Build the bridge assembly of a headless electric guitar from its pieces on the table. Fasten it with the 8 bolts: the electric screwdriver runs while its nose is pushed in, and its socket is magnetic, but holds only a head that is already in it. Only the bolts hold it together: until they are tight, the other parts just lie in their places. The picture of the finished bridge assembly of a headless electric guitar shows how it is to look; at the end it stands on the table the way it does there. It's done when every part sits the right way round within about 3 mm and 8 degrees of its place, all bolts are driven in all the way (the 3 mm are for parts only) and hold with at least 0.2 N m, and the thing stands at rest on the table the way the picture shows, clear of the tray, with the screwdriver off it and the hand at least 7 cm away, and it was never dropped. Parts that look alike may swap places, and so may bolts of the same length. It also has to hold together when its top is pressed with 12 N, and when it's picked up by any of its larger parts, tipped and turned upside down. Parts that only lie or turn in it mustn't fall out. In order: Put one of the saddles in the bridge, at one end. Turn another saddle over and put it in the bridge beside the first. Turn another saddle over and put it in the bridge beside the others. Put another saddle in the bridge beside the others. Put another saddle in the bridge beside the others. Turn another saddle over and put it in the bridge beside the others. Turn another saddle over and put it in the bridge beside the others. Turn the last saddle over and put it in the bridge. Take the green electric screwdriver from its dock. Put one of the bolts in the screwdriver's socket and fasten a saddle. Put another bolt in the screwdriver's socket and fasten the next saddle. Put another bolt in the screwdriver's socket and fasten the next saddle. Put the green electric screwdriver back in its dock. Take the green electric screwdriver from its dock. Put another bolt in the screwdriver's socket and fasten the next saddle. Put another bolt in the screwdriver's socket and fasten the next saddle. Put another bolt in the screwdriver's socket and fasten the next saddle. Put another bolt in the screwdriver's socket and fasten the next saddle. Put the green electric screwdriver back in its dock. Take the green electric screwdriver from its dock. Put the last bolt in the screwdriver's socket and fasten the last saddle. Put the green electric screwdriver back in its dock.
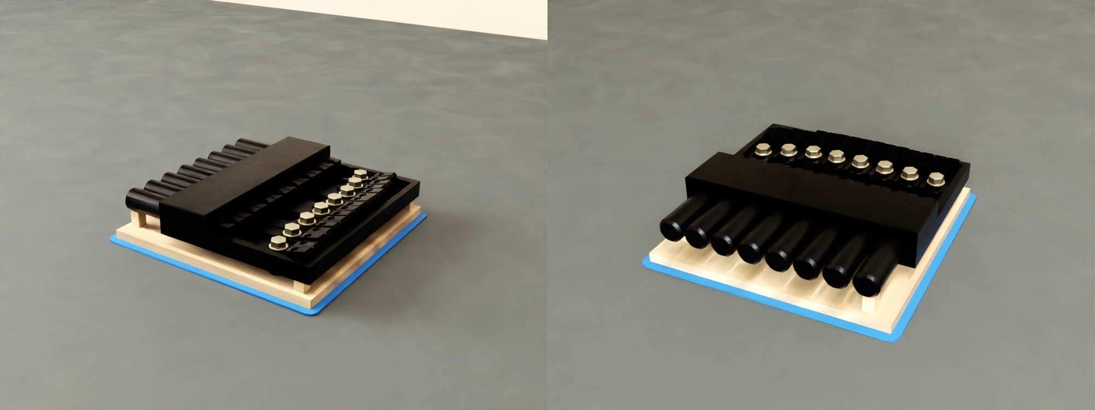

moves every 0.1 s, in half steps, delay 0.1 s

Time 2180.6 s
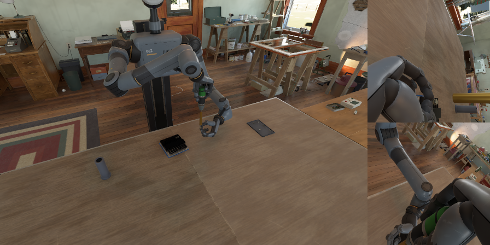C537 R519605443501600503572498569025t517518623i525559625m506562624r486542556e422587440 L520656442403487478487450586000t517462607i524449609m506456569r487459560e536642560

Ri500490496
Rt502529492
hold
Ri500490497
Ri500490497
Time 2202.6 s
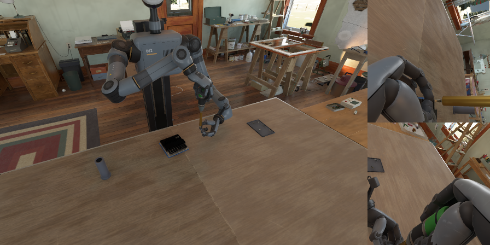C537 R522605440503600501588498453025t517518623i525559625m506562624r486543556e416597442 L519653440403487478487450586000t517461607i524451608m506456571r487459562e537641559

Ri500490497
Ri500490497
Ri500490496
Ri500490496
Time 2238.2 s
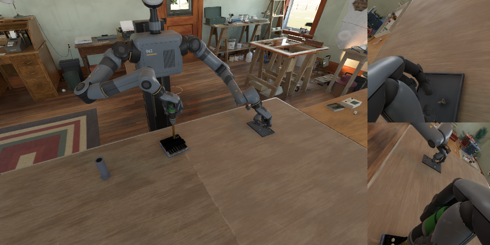C537 R485628446502600503599497514025t517518624i525558625m506562624r486543556e375606456 L615674467499600500410499543005t517469607i525439609m506456575r487460567e567620565

Ri500490496
Ri500490496
hold
hold
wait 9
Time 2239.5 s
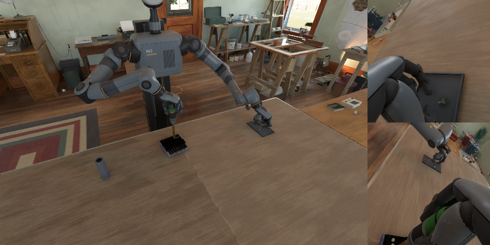C537 R485628446502600503599497514025t517518624i525558625m506562624r486543556e375606456 L615674467499600500410499543005t517469607i525439609m506456575r487460567e567620565

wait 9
Ri500491497
hold
hold
hold
hold
hold
hold
Rt501529492
hold
hold
Rt502529492
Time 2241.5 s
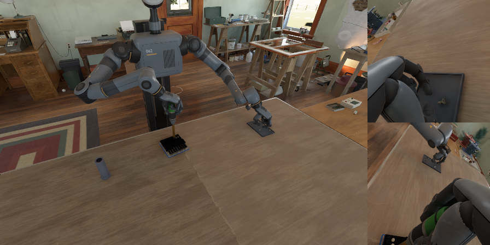C537 R485628446502600503599497514025t516518624i525559625m506562624r486543556e375606456 L615674467499600500410499543005t517469607i525439609m506456575r487460567e567620565

hold
hold
hold
hold
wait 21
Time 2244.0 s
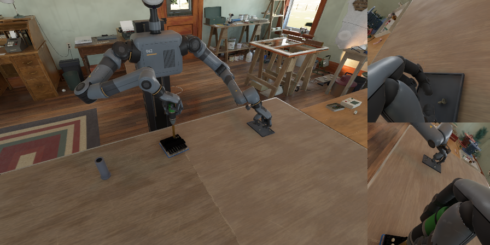C537 R485628446502600503599497514025t516518624i525559625m506562624r486543556e375606456 L615674467499600500410499543005t517469607i525439609m506456575r487460567e567620565

hold
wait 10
R501498503
R499502506
R499502506
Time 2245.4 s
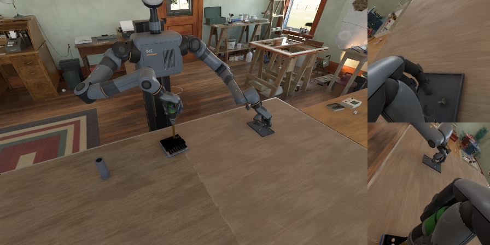C537 R485628446502600503599497514025t516518624i525559625m506562624r486543556e375606456 L615674467499600500410499543005t517469607i525439609m506456575r487460567e567620565

hold
R500500500
hold
R500500500
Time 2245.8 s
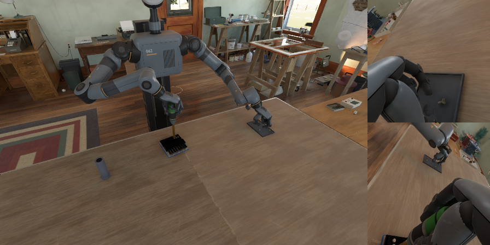C537 R485629446502600503599497514025t516518624i525559625m506562624r486543556e375606456 L615674467499600500410499543005t517469607i525439609m506456575r487460567e567620565

Rt503529492
R499500502
hold
R500500500t502529492
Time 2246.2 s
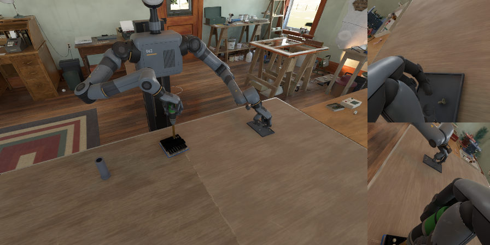C537 R485629447502600503599497514025t517518624i525559625m506562624r486543556e375606457 L615674467499600500410499543005t517469607i525439609m506456575r487460567e567620565

R501500498
R500502500
hold
R499502502
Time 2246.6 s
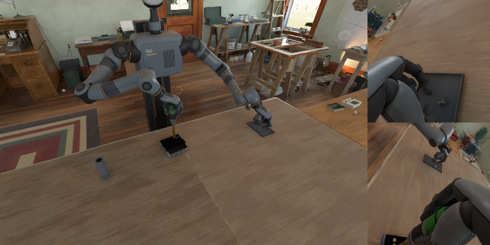C537 R485630446502600503599497514025t517518624i525559625m506562624r486543556e375606457 L615674467499600500410499543005t517469607i525439609m506456575r487460567e567620565

R499502502
R499502502
hold
R499502502
R498504499t501529492
R500498500
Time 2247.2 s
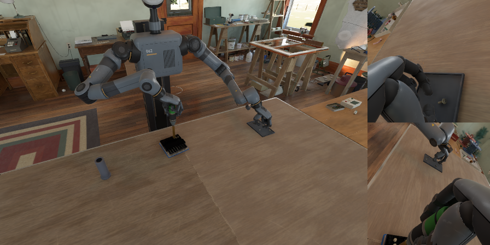C537 R485631447502600503599497514025t517518624i525559625m506562624r486543556e375607457 L615674467499600500410499543005t517469607i525439609m506456575r487460567e567620565

hold
R500498500
hold
hold
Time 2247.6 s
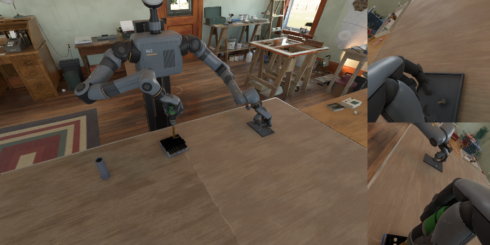C537 R485631446502600503599498514025t517518624i525559625m506562624r486543556e375607457 L615674467499600500410499543005t517469607i525439609m506456575r487460567e567620565

hold
hold
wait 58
Rt501529492
hold
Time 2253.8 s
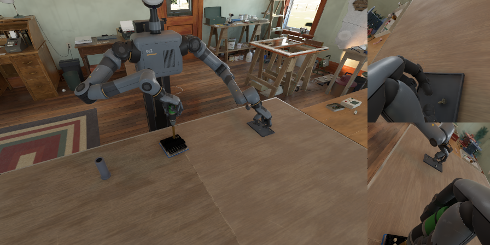C537 R485631447502600503599497514025t517519624i525559625m506562624r486543556e375607457 L615674467499600500410499543005t517469607i525439609m506456575r487460567e567620565

hold
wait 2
R500496500
R497494501
R497494501
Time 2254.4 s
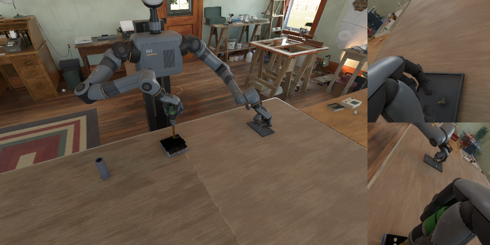C537 R485631447502600503599497514025t516519624i525559625m506562624r486543556e375606457 L615674467499600500410499543005t517469607i525439609m506456575r487460567e567620565

hold
R500496500
hold
R500498500
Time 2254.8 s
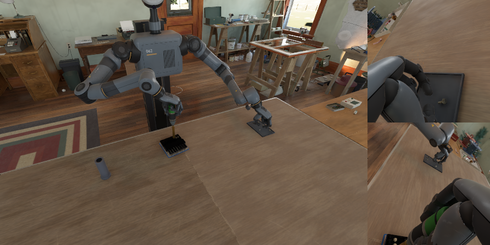C537 R484630447502600503599497514025t516519624i525559625m506562624r486543556e375606457 L615674467499600500410499543005t517469607i525439609m506456575r487460567e567620565

R500502500
hold
R500502500
R500502500
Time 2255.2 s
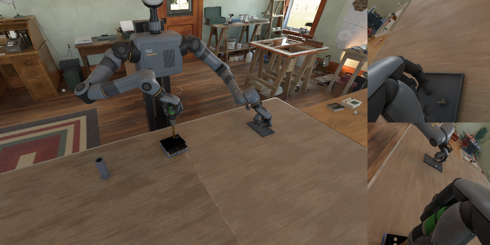C537 R484631446502600503599497514025t516519624i525559625m506562624r486543556e375606457 L615674467499600500410499543005t517469607i525439609m506456575r487460567e567620565

R501504503
R499498502
hold
hold
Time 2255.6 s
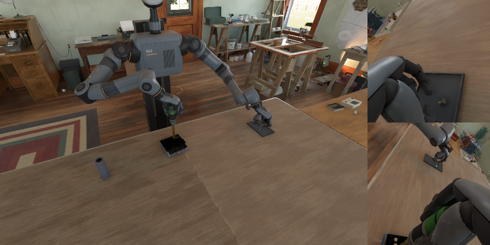C537 R484631447502600503599498514025t516519624i525559625m506562624r486543556e375607457 L615674467499600500410499543005t517469607i525439609m506456575r487460567e567620565

Rt502529492
R500498500
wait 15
Ri500491497
hold
hold
hold
hold
hold
hold
hold
hold
hold
hold
hold
hold
Ri500491497
Ri500491497
Ri500491497
Ri500491497
Ri500491497
Ri500491497
Ri500491497
Ri500491497
Ri500491497
Ri500491497
Ri500491497
Ri500491497
Ri500491497
Ri500491497
Ri500491497
Ri500491497
Ri500491497
Ri500491497
Rt503529492i500491497
Ri500491497
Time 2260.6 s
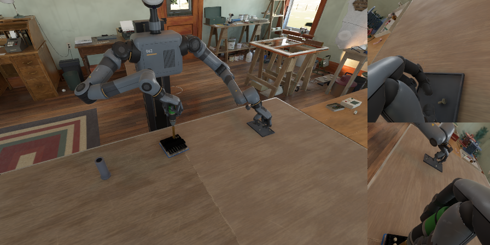C537 R484631446502600503599497514025t516519624i525559625m506562624r486543556e375607457 L615674467499600500410499543005t517469607i525439609m506456575r487460567e567620565

Ri500491497
Rt502529492
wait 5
Rt501529492
hold
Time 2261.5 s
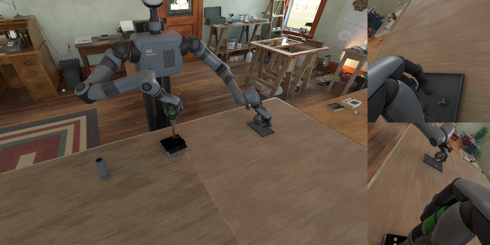C537 R484631446502600503599497514025t517519624i525559625m506562624r486543556e375607457 L615674467499600500410499543005t517469607i525439609m506456575r487460567e567620565

hold
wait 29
Rt501529492
hold
hold
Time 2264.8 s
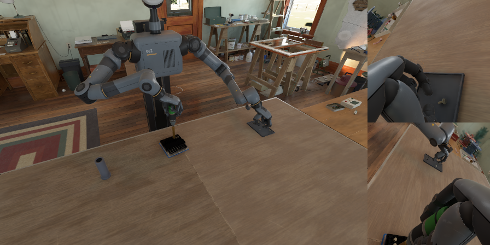C537 R484631446502600503599497514025t517519624i525559625m506562624r486543556e375607457 L615674467499600500410499543005t517469607i525439609m506456575r487460567e567620565

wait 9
R499500502
R499502502
R499504502
R500506500
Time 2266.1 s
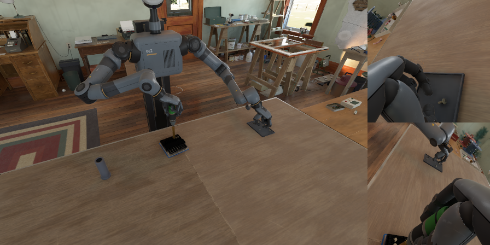C537 R484631447502600503599497514025t517519624i525559625m506562624r486543556e375607457 L615674467499600500410499543005t517469607i525439609m506456575r487460567e567620565

R501508498
hold
R500506500
hold
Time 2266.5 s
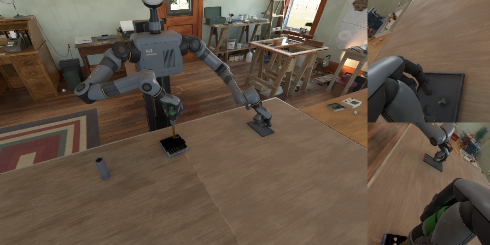C537 R485631446502600503599497514025t517519624i525559625m506562624r486543556e375607457 L615674467499600500410499543005t517469607i525439609m506456575r487460567e567620565

hold
R500508500
hold
hold
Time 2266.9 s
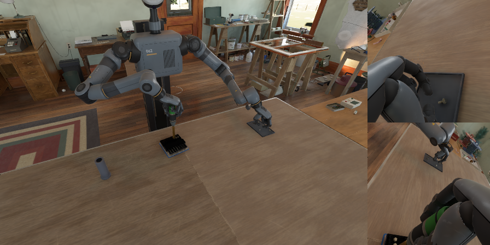C537 R485632447502600503599497514025t516519624i525559625m506562624r486543556e375607457 L615674467499600500410499543005t517469607i525439609m506456575r487460567e567620565

R498506499i500491497
Ri500491497
R498508499i500491497
Ri500491497
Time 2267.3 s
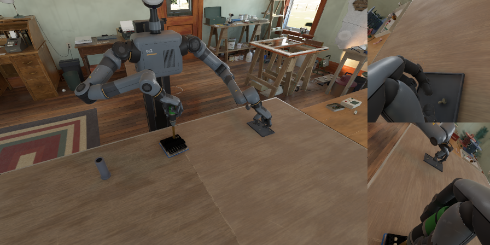C537 R485632447502600503599497514025t516519624i525559625m506562624r486543556e375607457 L615674467499600500410499543005t517469607i525439609m506456575r487460567e567620565

Ri500491497
R498508499i500491497
Ri500491497
R500508500i500491497
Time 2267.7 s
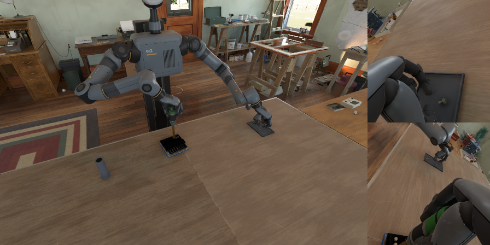C537 R484632447502600503599497514025t516519624i525559625m506562624r486543556e375607457 L615674467499600500410499543005t517469607i525439609m506456575r487460567e567620565

Ri500491497
R501508498i500491497
Ri500491497
Ri500491497
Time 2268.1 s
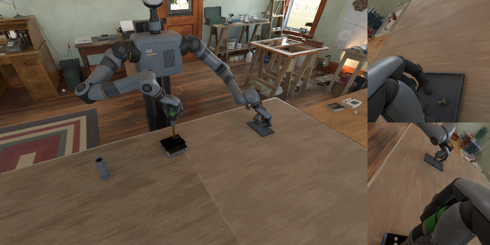C537 R485633446502600503599497514025t516519624i525559625m506562624r486543556e375607457 L615674467499600500410499543005t517469607i525439609m506456575r487460567e567620565

Rt502529492i500491497
R500508500i500491497
Ri500491497
R498508499i500491497
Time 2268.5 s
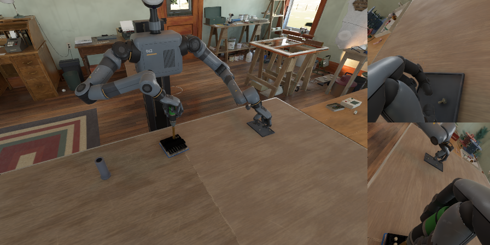C537 R485633447502600503599497514025t516519624i525559625m506562624r486543556e375607457 L615674467499600500410499543005t517469607i525439609m506456575r487460567e567620565

R498508499i500491497
Ri500491497
R500508500i500491497
Ri500491497
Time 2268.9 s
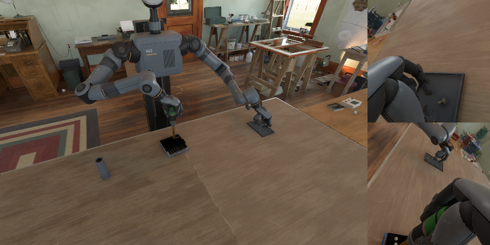C537 R485633447502600503599497514025t516519624i525558625m506562624r486543556e375607458 L615674467499600500410499543005t517469607i525439609m506456575r487460567e567620565

R500508500t506530492
Rt509530492i500494498
R498508499i500492497
Rt504529492i500492497
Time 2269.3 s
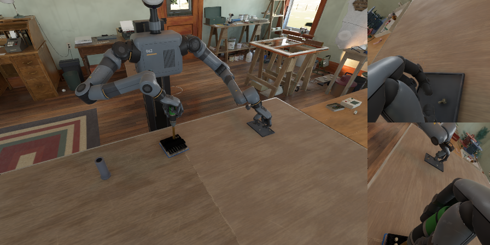C537 R485633447502600503599497515025t516518623i525558625m506562624r486542556e375607458 L615674467499600500410499543005t517469607i525439609m506456575r487460567e567620565

Ri500491497
Ri500491497
Ri500491497
Ri500491497
Ri500491497
Ri500491497
Ri500491497
Ri500491497
Ri500491497
Ri500491497
Ri500491497
Ri500491497
Ri500491497
R498506499i500491497
R498500499i500491497
R498496499t502529492i500491497
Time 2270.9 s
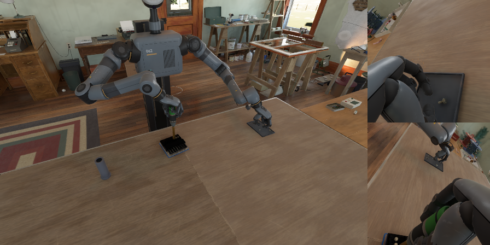C537 R485633447502600503599497514025t517519623i525559625m506562624r486542556e375607458 L615674467499600500410499543005t517469607i525439609m506456575r487460567e567620565

R500492500i500491497
R500488500i500491497
R498478499
R497464501
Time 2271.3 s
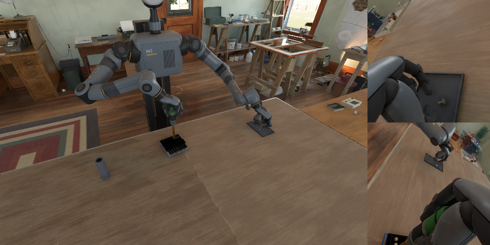C537 R484632447502600504599498514025t517519623i525559625m506562624r486542556e375607457 L615674467499600500410499543005t517469607i525439609m506456575r487460567e567620565

R499460502
R508462501500496500500
R522470499500490500500
R539474495502482501500
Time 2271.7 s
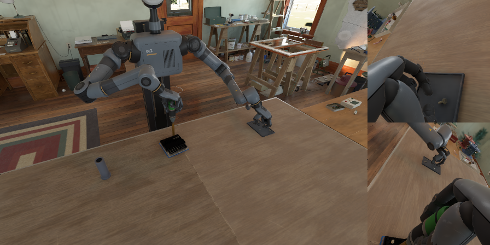C537 R485624447502600503599497515025t517519623i525559625m506562624r486543556e376604455 L615674467499600500410499543005t517469607i525439609m506456575r487460567e567620565

R553468493502474501500
R561462490500468500500
R565460492500466500500t501529492
R565460492500468500500
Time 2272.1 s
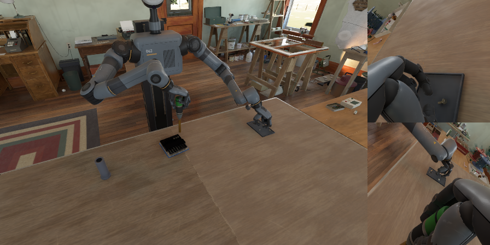C537 R495618445501600504594497533025t517519623i525559625m506562624r486543556e390602447 L615674467499600500410499543005t517469607i525439609m506456575r487460567e567620565

R563460495500468500500
R563462497498468499500
R563464497498468499500
R557466495500470500500
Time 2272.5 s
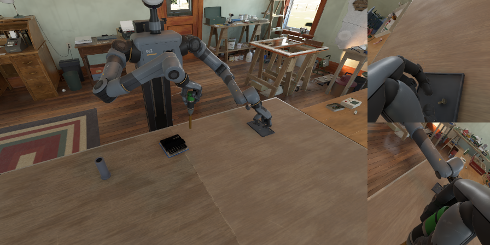C537 R509610444500600505584498555025t517519623i525559625m506562624r486543556e409596442 L615674467499600500410499543005t517469607i525439609m506456575r487460567e567620565

R547472497500476500500
R532482497498484499500
hold
R500494500
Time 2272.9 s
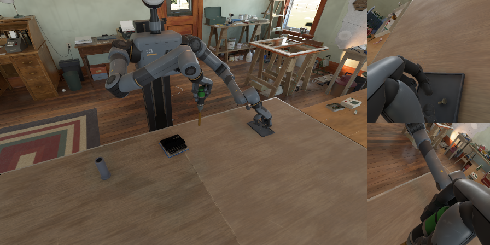C537 R519605443499600504572498569025t516519623i525559625m506562624r486543556e424589441 L616674467499600500410499543005t517469607i525439609m506456575r487460567e567620565

hold
hold
hold
hold
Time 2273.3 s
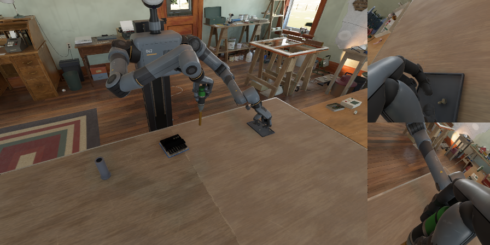C537 R519605443499600504572498570025t516519623i525559625m506562624r486543556e424589441 L615674467499600500410499543005t517469607i525439609m506456575r487460567e567620565

Rt502529492
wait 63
Rt503529493
hold
hold
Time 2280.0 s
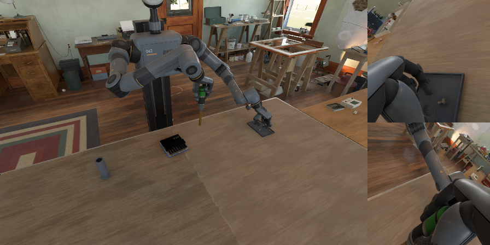C537 R519605443499600504572498569025t517519623i525559625m506562624r486543556e424589441 L615674467499600500410499543005t517469607i525439609m506456575r487460567e567620565

Ri500490497
Ri500490497
hold
Rt501529492i500490496
Ri500490496
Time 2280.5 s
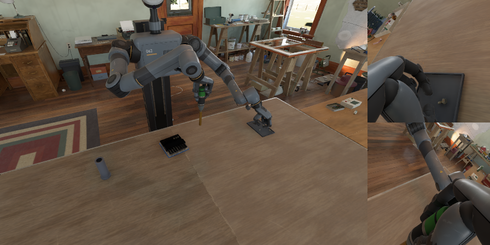C537 R519605443499600504572498569025t517519624i525559625m506562624r486543556e424589441 L615674467499600500410499543005t517469607i525439609m506456575r487460567e567620565

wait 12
Ri500491497
hold
hold
Ri500490497
Ri500490497
hold
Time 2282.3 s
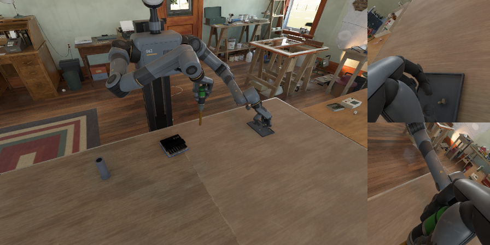C537 R519605443499600504572498569025t517519624i525559625m506562624r486543556e424589441 L615674467499600500410499543005t517469607i525439609m506456575r487460567e567620565

hold
Ri500490496
Ri500490496
hold
Ri500491497
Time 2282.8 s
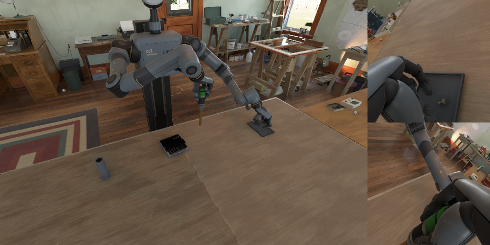C537 R519605443499600504572498569025t517519624i525559625m506562624r486543556e424589441 L615674467499600500410499543005t517469607i525439609m506456575r487460567e567620565

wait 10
Rt501529492
hold
hold
hold
hold
hold
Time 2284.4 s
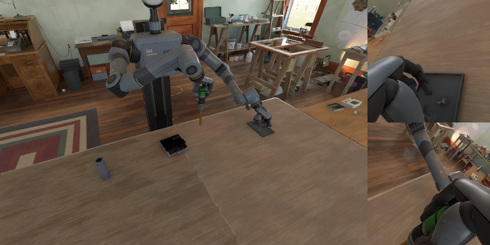C537 R519605443499600504572498569025t517519624i525559625m506562624r486543556e424589441 L615674467499600500410499543005t517469607i525439609m506456575r487460567e567620565

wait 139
R491496496500502500500
R473492486500506500500
R450488475500510500500
R424486464500516500500
R408488455500520500500
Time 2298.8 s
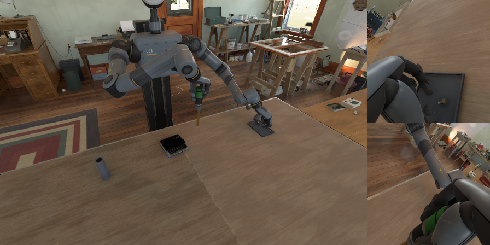C537 R514604440499600504575498566025t517519624i525559625m506562624r486543556e419590440 L616674467498600500410499543005t517469607i525439609m506456575r487460567e567620565

R401492452502522501500t502529492
R402494450502522501500
R404494451500522500500
R403494453500520500500
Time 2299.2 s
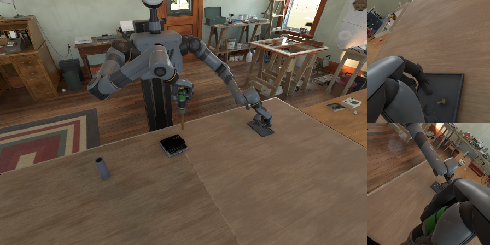C537 R494602430500600505584497554025t517519624i525559625m506562624r486543556e400592441 L615674467499600500410499543005t517469607i525439609m506456575r487460567e567620565

R404496455501520503500e420492523
R404498455501522503500
R404498455500522500500
R404498455500520500500
